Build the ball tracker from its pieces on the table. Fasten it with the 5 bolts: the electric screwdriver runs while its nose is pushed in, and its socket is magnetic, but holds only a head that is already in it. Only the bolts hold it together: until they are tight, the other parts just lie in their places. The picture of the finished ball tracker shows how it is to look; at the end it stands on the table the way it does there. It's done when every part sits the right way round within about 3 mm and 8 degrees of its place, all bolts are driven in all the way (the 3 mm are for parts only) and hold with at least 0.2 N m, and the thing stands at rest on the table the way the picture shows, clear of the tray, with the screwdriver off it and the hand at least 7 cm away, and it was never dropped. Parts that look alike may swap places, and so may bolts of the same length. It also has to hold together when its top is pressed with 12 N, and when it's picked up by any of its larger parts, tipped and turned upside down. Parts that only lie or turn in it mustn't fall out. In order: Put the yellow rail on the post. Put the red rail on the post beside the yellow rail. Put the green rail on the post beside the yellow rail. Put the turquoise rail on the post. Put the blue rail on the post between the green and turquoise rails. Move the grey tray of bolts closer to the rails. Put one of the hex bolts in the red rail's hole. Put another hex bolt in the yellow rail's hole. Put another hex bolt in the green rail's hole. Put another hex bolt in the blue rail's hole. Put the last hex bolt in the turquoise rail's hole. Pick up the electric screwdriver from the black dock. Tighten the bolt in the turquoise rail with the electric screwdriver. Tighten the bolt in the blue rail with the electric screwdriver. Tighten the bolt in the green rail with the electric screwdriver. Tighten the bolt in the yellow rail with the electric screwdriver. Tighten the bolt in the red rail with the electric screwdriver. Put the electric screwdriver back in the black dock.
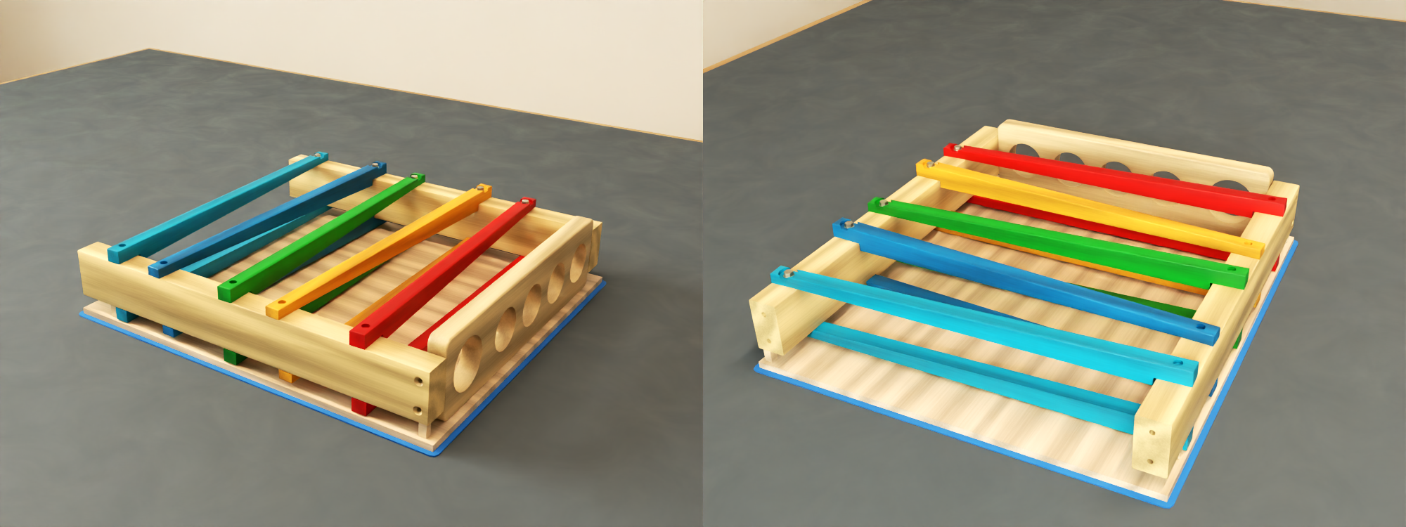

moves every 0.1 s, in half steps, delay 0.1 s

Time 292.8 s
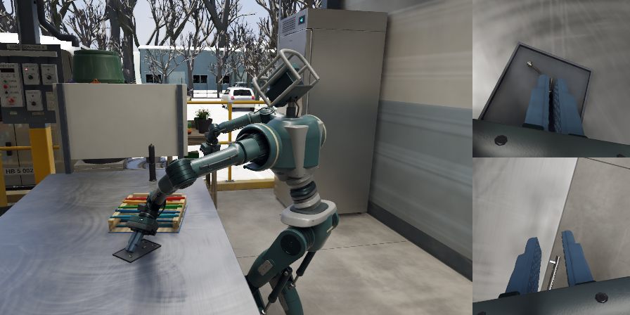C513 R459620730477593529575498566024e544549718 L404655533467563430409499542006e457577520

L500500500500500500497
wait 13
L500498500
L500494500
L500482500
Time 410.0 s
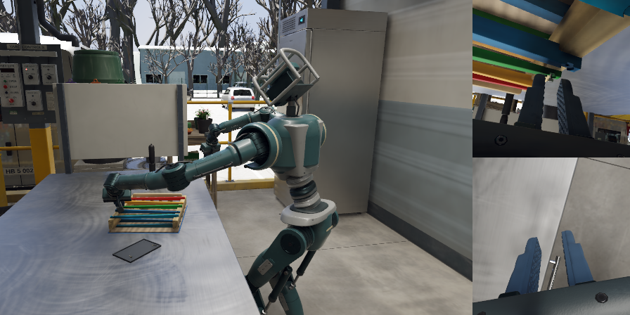C513 R459620730477593529575498566024e544548718 L372639610482569570403497477015e449585539

L509460482497514508500
L509470482495520513500
L511480481495526518500
L514490482493530519500
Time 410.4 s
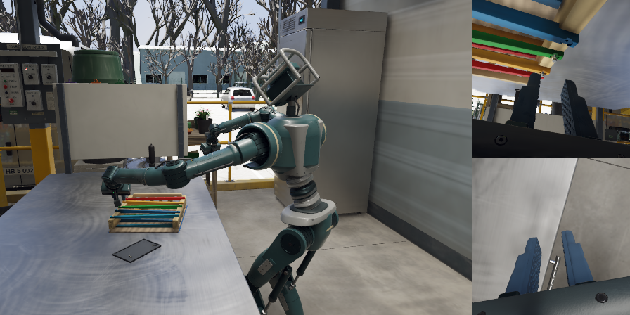C513 R459620730477593529575498566024e544548718 L374631606484570570401491486024e450581534

L515494481493534521500
L514494482493534521500
L514496482493532521500
L513496485493530519500
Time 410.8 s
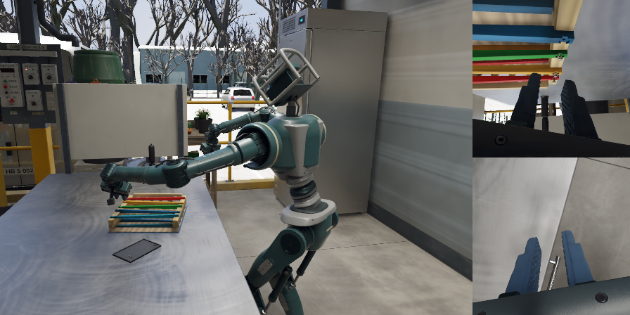C513 R459620730477593529575498566024e544548718 L377629602490571569403477510024e451580532

L513496485493532519500
L512494483494532520500
L513494481493532521500
L515496481493532521500
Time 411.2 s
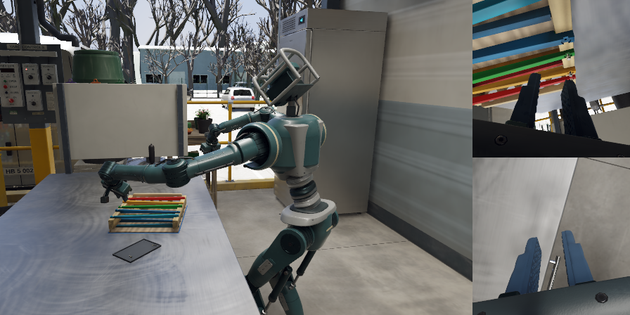C513 R459620730477593529575498566024e544548718 L380627599495573568412464532024e451579531

L514496482493532521500
L514496482493534521500
L511494481493534521500
L513494481494534520500
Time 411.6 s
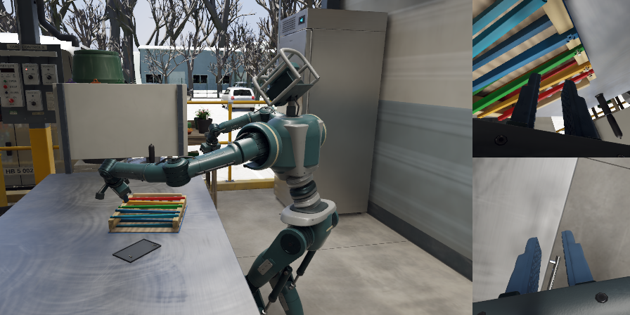C513 R459620730477593529575498566024e544548718 L383626596499577564429454554024e452578529

L515496481496534520500
L515500481498534519500
L515502481499536516500
L513504481501536515500
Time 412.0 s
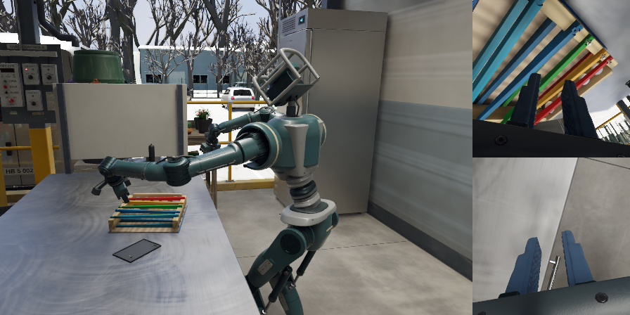C513 R459620730477593529575498566024e544548718 L387626592503579561452447570024e453577527

L513502481501536515500
L515502481501536515500
L515500481501538515500
L515502481501538515500
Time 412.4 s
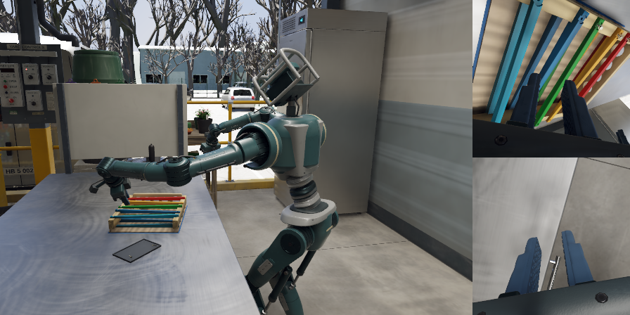C513 R459620730477593529575498566024e544548718 L390626588510580560478443579024e453577526

L515502481502536517500
L515502481502536517500
L515500481501536515500
L514502482501536515500
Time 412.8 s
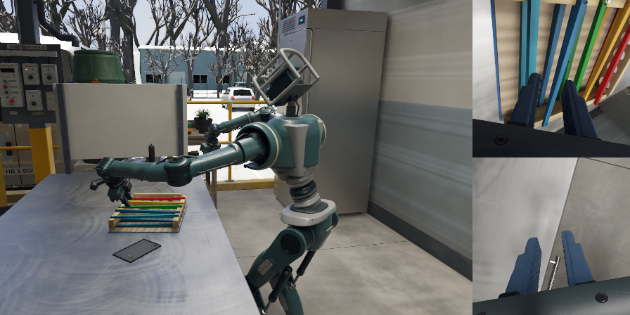C513 R459620730477593529575498566024e544548718 L394626584516581557507442581024e454577525

L514502482501536515500
L514502482501534515500
L515502481502534514500
L515504481502536514500
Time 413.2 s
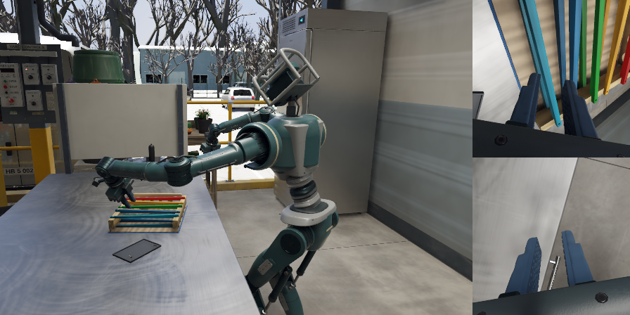C513 R459620730477593529575498566024e544548718 L397627580521583552534444575024e454576524

L515504481506538513500
L515504480508538512500
L515504480510536511500
L515504481509536509500
